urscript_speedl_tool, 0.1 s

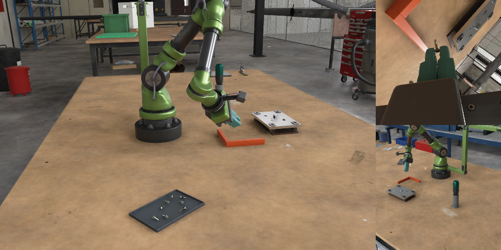R 145 351 1080, 54 63 56, -5 -64 77, 6. Camera 1199, -1 32 95, 100 2 0

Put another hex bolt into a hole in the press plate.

speedl(in_tool([-0.035, 0.116, 0.161, -0.28, -0.28, -0.71]), a=5)
rq_move(245)
